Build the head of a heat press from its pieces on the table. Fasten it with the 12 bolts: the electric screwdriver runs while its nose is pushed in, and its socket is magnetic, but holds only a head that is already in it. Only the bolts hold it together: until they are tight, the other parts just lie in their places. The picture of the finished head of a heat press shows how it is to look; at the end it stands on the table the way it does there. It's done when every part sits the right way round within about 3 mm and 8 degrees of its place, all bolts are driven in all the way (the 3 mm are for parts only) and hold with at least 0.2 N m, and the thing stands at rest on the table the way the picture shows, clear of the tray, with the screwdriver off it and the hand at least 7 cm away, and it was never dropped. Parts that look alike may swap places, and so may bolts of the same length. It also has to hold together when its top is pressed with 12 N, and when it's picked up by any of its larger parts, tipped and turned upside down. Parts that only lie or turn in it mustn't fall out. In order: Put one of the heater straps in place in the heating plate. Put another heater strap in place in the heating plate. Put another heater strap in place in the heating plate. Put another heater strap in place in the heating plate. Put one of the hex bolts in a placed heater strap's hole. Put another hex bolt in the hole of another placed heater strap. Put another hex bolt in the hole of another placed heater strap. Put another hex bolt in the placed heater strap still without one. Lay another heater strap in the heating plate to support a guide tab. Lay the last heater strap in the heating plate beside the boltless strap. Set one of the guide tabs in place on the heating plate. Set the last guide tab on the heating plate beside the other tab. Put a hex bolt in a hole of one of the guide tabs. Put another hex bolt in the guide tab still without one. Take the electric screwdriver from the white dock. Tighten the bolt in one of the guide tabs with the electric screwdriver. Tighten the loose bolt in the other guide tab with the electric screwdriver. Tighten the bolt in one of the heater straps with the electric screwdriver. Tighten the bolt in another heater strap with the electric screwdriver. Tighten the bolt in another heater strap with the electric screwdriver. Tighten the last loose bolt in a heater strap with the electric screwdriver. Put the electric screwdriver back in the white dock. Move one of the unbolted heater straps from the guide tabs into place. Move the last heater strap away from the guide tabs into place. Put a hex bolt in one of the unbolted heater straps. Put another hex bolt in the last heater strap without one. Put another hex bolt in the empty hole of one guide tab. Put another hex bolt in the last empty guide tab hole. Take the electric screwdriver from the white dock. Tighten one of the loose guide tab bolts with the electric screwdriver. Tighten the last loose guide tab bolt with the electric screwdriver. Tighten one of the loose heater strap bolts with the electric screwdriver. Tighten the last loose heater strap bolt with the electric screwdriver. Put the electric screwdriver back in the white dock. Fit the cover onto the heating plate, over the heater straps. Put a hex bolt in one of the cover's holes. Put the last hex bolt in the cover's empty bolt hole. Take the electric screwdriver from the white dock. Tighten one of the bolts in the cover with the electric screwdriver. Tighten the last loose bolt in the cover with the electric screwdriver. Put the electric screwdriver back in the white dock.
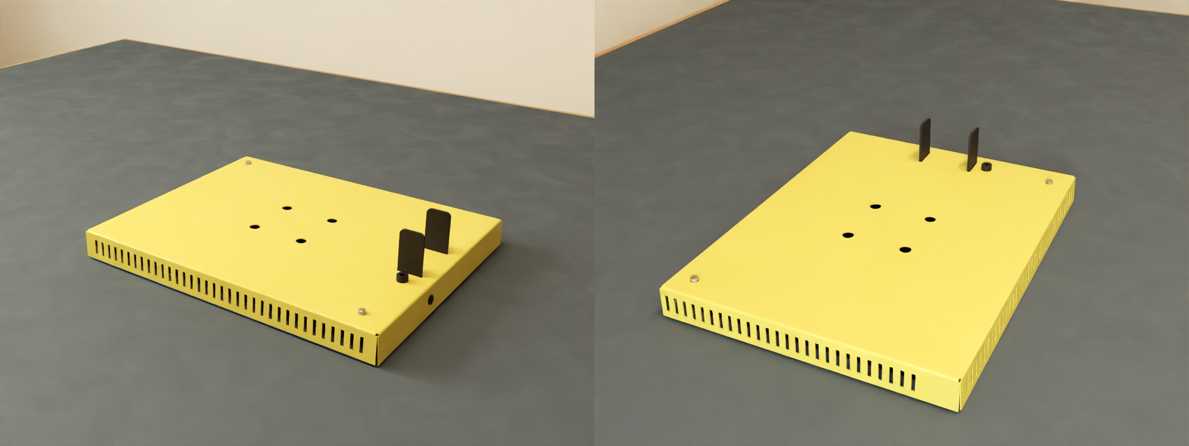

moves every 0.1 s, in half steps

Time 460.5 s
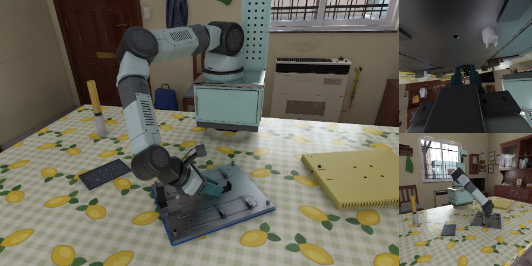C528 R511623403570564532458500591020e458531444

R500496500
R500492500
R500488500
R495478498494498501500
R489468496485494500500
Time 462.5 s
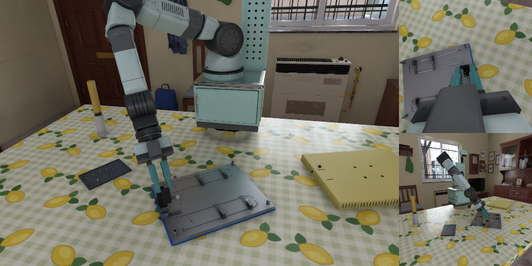C528 R476610386526579444407505465020e448500468

R492522497
R497518497
R499514498
hold
hold
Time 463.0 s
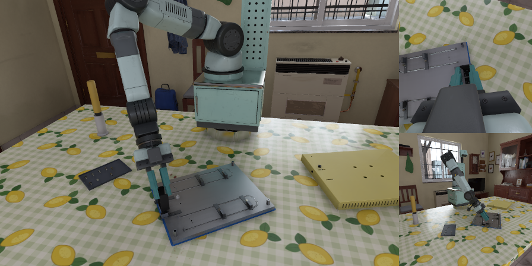C528 R475614385524578443407501463020e450500463

hold
hold
hold
hold
R500502500
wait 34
R500502500
R500504500503500501500
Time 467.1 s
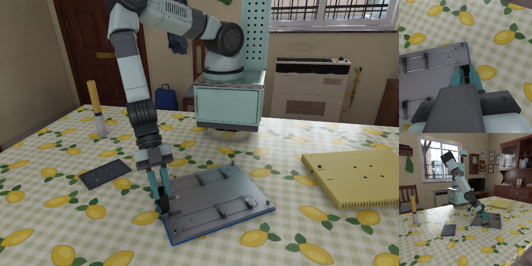C528 R475614385524578443407501463020e451500463

R501508497505500502500
R503510497505500502500
R503510497
R502506499503498501500
R502504499
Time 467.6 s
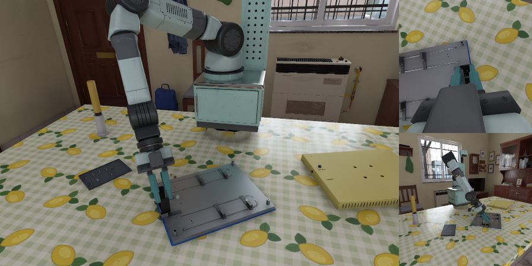C528 R475616385523581446407502462020e451501461

hold
R500502500
hold
hold
hold
hold
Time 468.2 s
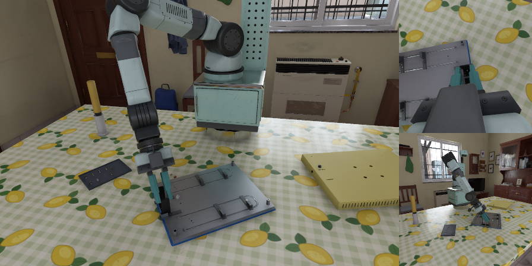C528 R475616385523581446407502462020e451501461

hold
R500500500500500500514
R500500500500500500510
hold
hold
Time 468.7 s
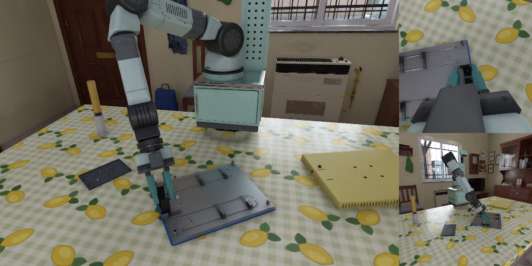C528 R475616385523581446407502462030e451501461

hold
hold
hold
hold
hold
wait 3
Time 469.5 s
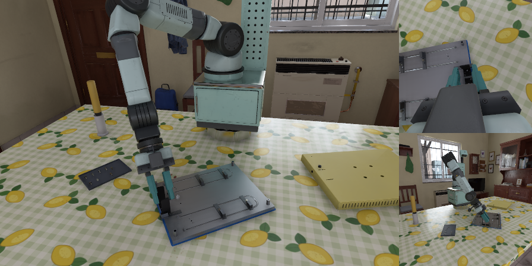C528 R475616385523581446407502462030e451501461

hold
hold
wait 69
R500496500
R500490500
R500480500
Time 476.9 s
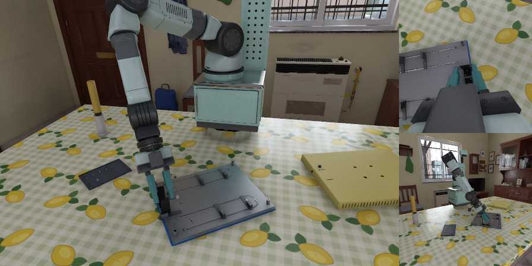C528 R475616385523581446407502462030e451501462

R500470500
R492454501497500503500
R482442504493500510496
R466440508489500520500
R446440511484502533500
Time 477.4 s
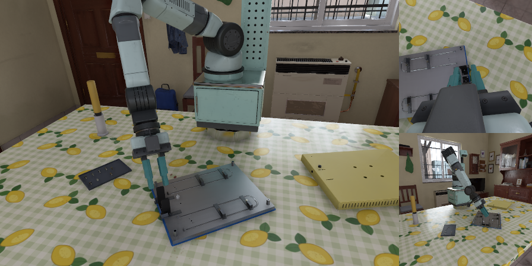C528 R472604386518580443408493462026e457488464

R425448513480502544500
R407454517480502553500
R396470526486502557500
R398488532497502554500
R398506541511500550500
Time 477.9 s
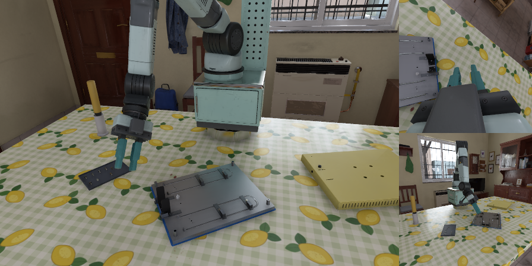C528 R449594391483572433420450467026e479476453

R401516548525498541500
R402526554537496534500
R407532556545496524500
R412546563555494511500
R421556568560492497500
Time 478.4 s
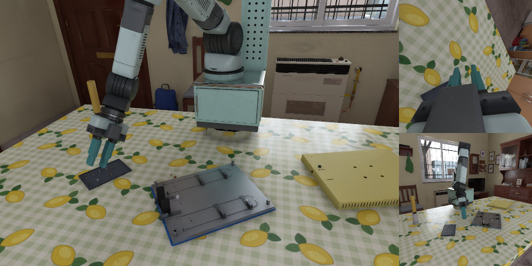C528 R425601405467584457436447445026e478480449

R425566573562490492500e373550578
R430572568560490487500e373576574
R450570555547492483500
R467562543535496485500
R483546525518498492500
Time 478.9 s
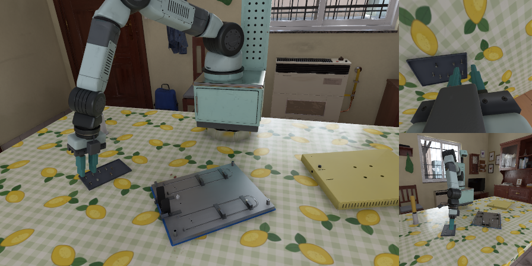C528 R410618420479598497437484424026e452497463

R491532510509498496500
R497518503
R500510500500500500500
hold
hold
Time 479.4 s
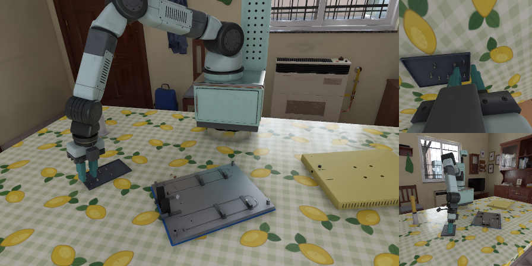C528 R409623422481598500437488423026e450501463

hold
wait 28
R500502500500500500488
R500504500500504500500
R501506502500508500500
R501508502500512500500
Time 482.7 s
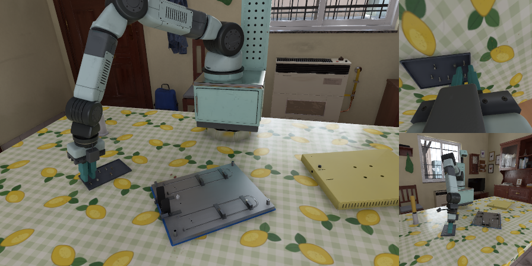C528 R409624422481598501435488425014e450502462

R501510502500514500500
R501512502500512500500
R498512501
R498510501500502500500
R498508501
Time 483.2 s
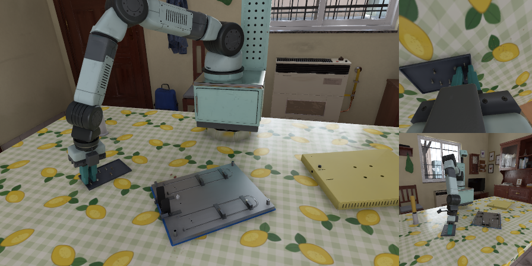C528 R409627422481598502430488430014e451504460

R498506501
R498504501
hold
R500502500500500500486
hold
hold
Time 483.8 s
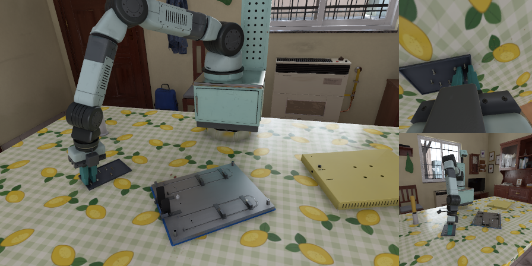C528 R408627422481598502430488430007e450505460

hold
R501504502
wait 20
R501502502
R501500502
R501496502
R499488498
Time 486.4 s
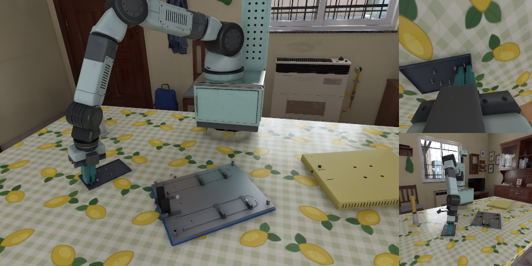C528 R409627423481598502430488430006e450504460

R502476490501498506500
R511466480499496513500
R524456461500490524500
R534452448500486535500
R541450434499482542500e644464390
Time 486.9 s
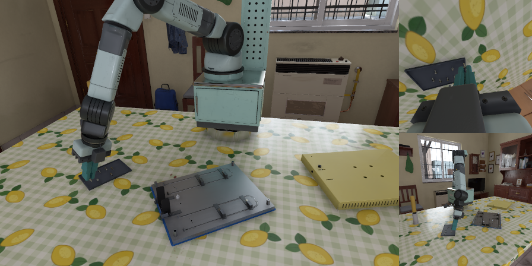C528 R412618416466594501437478426006e464496449

R544454430498482545500e665484388
R544460432497484543500e677512396
R555464426498482545500e684532408
R562466422502482543500
R571472423505482541500
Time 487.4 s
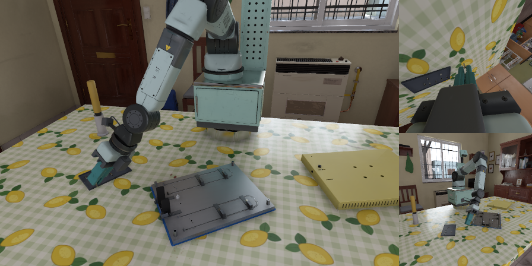C528 R427607396432572491465456417006e506498425

R574478430509484535500
R583484430513484534500
R585486434516488530500
R590492441519490529500
R590494447522492525500
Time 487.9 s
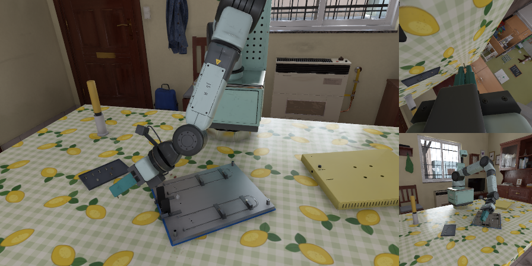C528 R448603379416553490487462409006e526505421

R596500449528494523500
R595506452533498520500
R597516457537502519500
R598528463537504519500
R586534471532502519500
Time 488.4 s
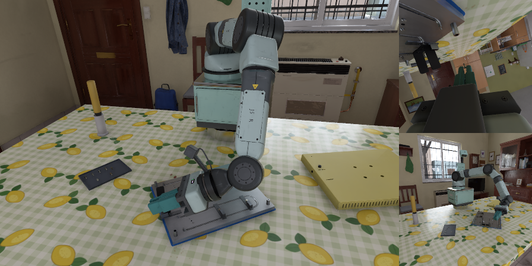C528 R473607368408539504491489401006e536520418

R567538479526502515500
R548534485518502512500
R527530492510500507500
R509522496
R502514499
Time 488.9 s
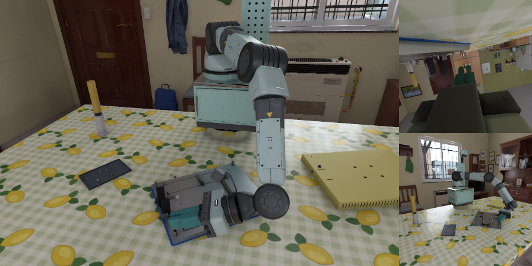C528 R482614366405531508491500400006e540538418

R499508498500500500500
R500506500
hold
hold
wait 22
R500502500
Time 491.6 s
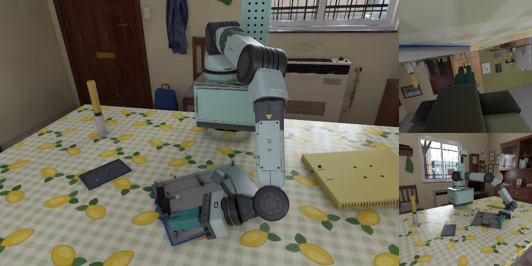C528 R481616365405531508491500400006e540539418

R500506500
R502508499
R502508499
R502508499
R500508500
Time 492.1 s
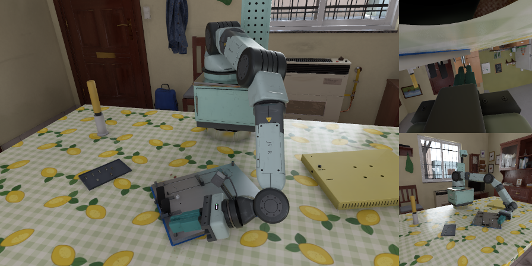C528 R482617365405531508491500400006e539541418

R500506500
R500504500
hold
hold
R500500500
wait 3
R500500500500500500515
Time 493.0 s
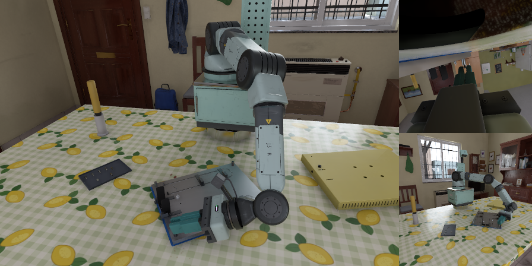C528 R482618365405531508491500400006e539542418

R500500500500500500507
hold
hold
hold
hold
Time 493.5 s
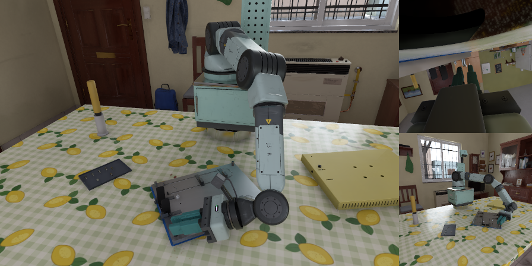C528 R482618365405531508491500400013e539542418

hold
hold
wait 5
R500498500
R500496500
R500492500
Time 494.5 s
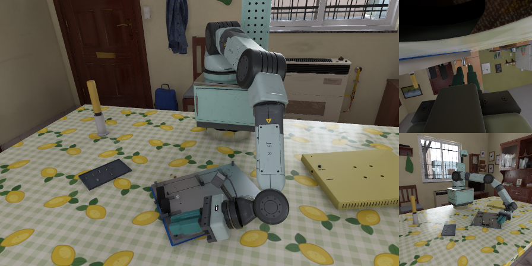C528 R482618365405531508491500400013e539542418

R500488500
R500486500495502493500
R500488500487506486504
R497492499474514472500
R497500499464520459500
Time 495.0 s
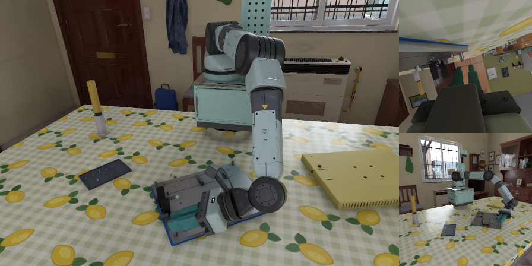C528 R482615365409542509486492401016e538533417

R498504496455528448500
R503508497452536440497
R503506497451544434500
R505506496455550433507
R507504495462552434500
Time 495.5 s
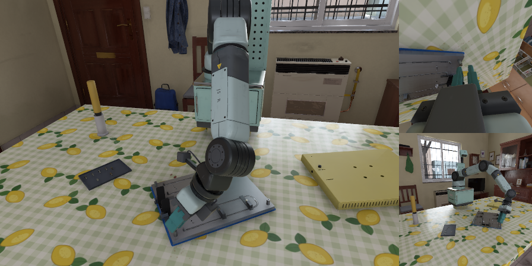C528 R483617364451587507440472425014e519512419

R505502496466556432500
R507502495475552439500
R507502495482548445500
R507504497490534458500
R502506499494522472500
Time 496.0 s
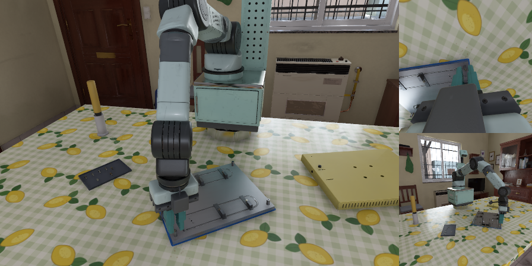C528 R484617363496600501409497460014e494507425

R503508501498512486500
R498508501
R502506499
R500504500
R500502500
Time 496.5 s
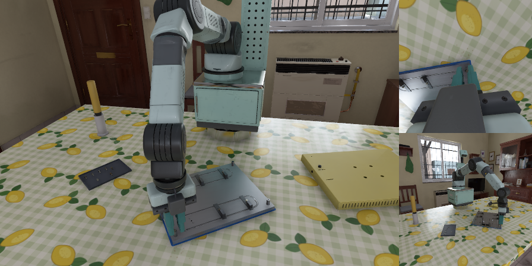C528 R484618363500600500407500463014e491508426

hold
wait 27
R500504500
R499506503500500500503
R499510503
R499512503
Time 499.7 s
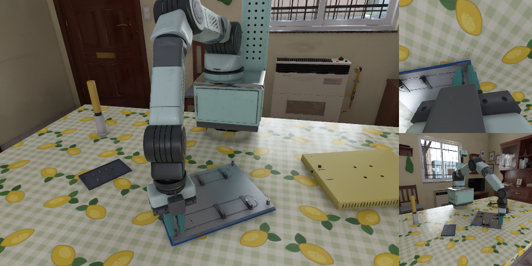C528 R484620363500600500407500463017e490509426

R500510500500500500495
R500506500
R500504500
R500504500
hold
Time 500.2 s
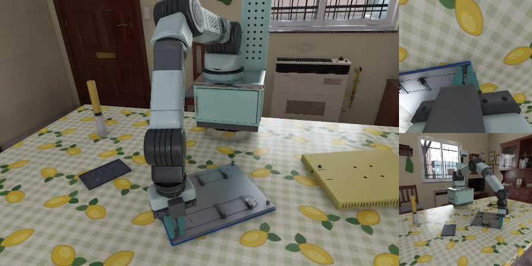C528 R484621363500600500407500463012e490510426

hold
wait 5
R498500501500500500497
hold
R500500500
R500500500500500500497
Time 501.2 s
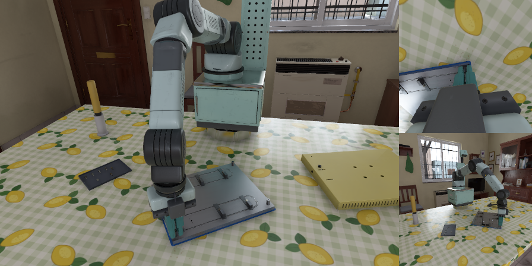C528 R484621363500600500407500463008e490510426

hold
R500500500
hold
hold
R500502500500500500508
R500504500
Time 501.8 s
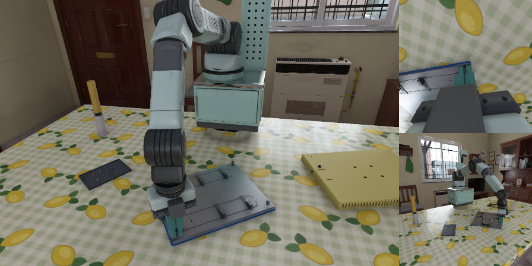C528 R484621363500600500407500463005e490510426

R500506500
hold
hold
hold
hold
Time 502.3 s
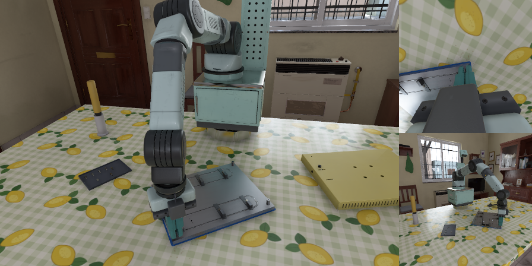C528 R484622363500600500407500463006e490511425

hold
hold
hold
hold
hold
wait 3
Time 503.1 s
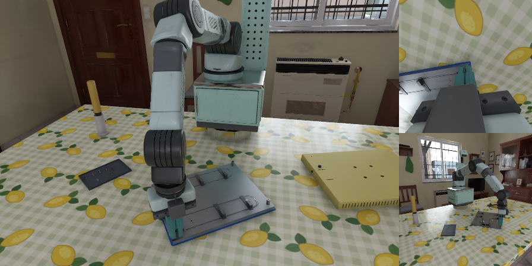C528 R484622363500600500407500463005e490511425

R500502500500500500490
R500500500
R500498500
R500490500
R500482500
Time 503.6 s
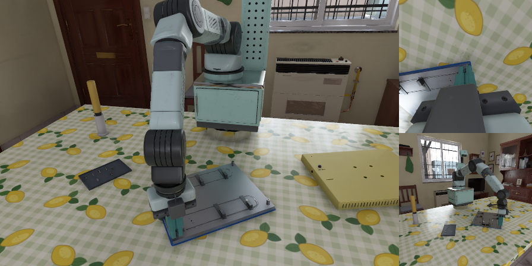C528 R484621363500600500407500463005e490510426

R499470507
R497458517
R491446535
R486440552
R483448571
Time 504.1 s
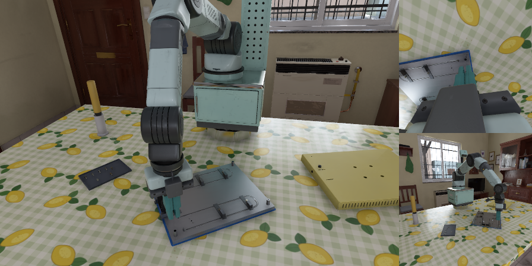C528 R482610370500600500407500463005e489498431

R483462584
R483486586
R482504578
R485520559
R489526535
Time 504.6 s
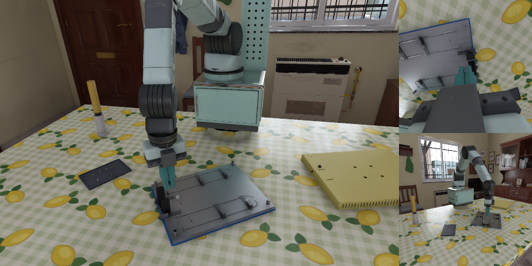C528 R478607389500600500407500463005e485485440

R493524518
R499518507
R501512502
R500508500
R499504498
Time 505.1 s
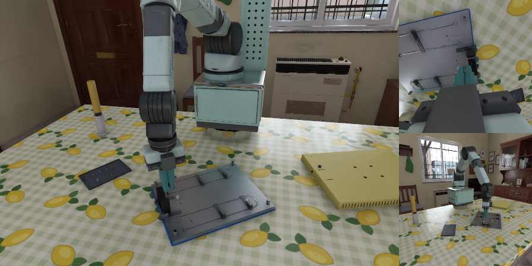C528 R477612392500600500407500463005e484487439

hold
hold
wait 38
R500502500
R496512502
R491524500
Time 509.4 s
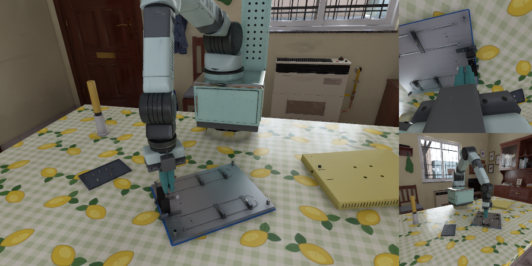C528 R477613391500600500407500463005e484488439

R488536499
R488542497
R490536498
R493528499
R496518502
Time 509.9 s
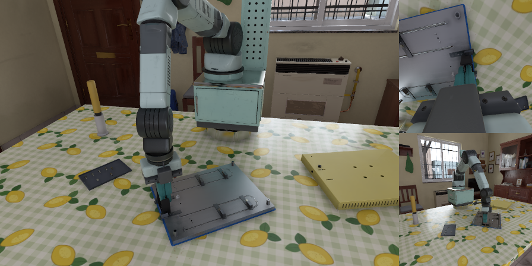C528 R475621391500600500407500463005e482495436

R500512500
R499508498
hold
R499502498
hold
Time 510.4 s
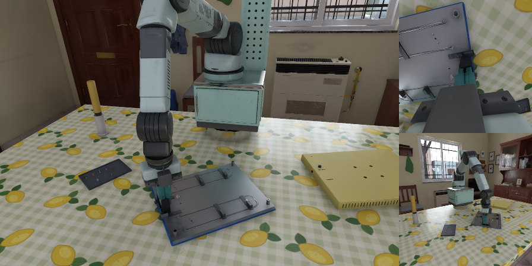C528 R474623391500600500407500463005e482496435

R500502500
R503502501
R501500502
R498500501
hold
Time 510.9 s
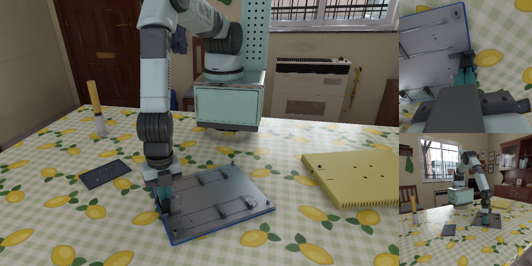C528 R474624391500600500407500463005e482497435

R500502500
R500502500
hold
R500502500
hold
hold
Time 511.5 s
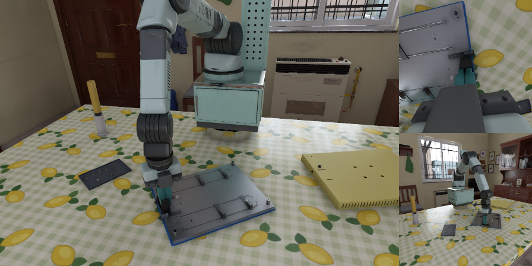C528 R474624391500600500407500463005e482497435

hold
hold
hold
hold
R500502500
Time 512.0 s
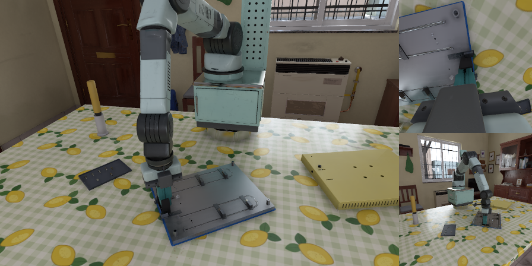C528 R474624391500600500407500463005e482497435

hold
R502504499
hold
R500502500
hold
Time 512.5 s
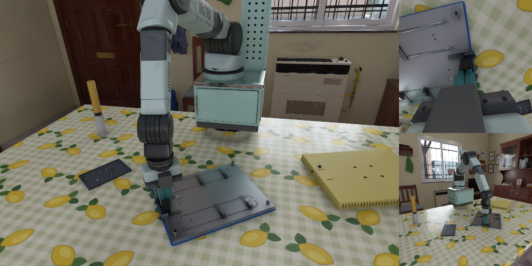C528 R475625391500600500407500463005e482497435

hold
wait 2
R500500500500500500514
R500500500500500500505
hold
hold
